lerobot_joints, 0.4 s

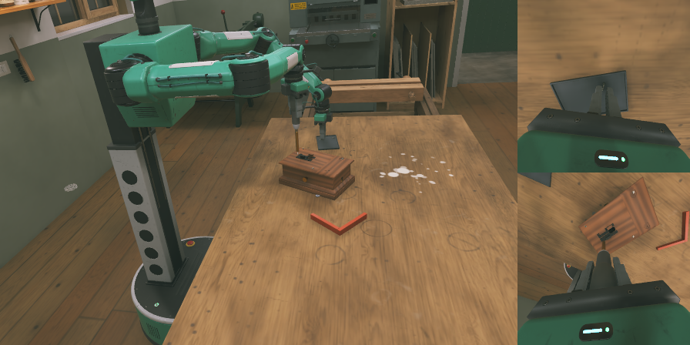R joints 93 10 -95 94 -87 85 44, 532 66 284, 0 0 -100, 64 -77 0, 35. L joints 81 53 -118 79 -89 54 -163, 599 436 27, 0 0 -100, 20 98 0, 8. Torso joints 706. Base. Camera 738 -1306 801, -23 85 -48, 97 21 -10
{"right_j1.pos": 93.3, "right_j2.pos": 10.1, "right_j3.pos": -95.4, "right_j4.pos": 94.2, "right_j5.pos": -87.4, "right_j6.pos": 84.9, "right_j7.pos": 43.8, "right_grip.pos": 32, "left_j1.pos": 80.8, "left_j2.pos": 52.8, "left_j3.pos": -118.1, "left_j4.pos": 79.3, "left_j5.pos": -89.2, "left_j6.pos": 53.9, "left_j7.pos": -163.2, "left_grip.pos": 8, "t1.pos": 705.6, "forward.pos": 0.0, "left.pos": 0.0, "turn_left.pos": 0.0}

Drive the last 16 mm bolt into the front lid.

{"right_j1.pos": 93.1, "right_j2.pos": 10.0, "right_j3.pos": -95.5, "right_j4.pos": 94.1, "right_j5.pos": -87.5, "right_j6.pos": 84.7, "right_j7.pos": 43.9, "right_grip.pos": 23, "left_j1.pos": 80.9, "left_j2.pos": 52.8, "left_j3.pos": -118.0, "left_j4.pos": 79.3, "left_j5.pos": -89.2, "left_j6.pos": 54.0, "left_j7.pos": -163.3, "left_grip.pos": 8, "t1.pos": 705.7, "forward.pos": 0.0, "left.pos": 0.1, "turn_left.pos": 0.0}
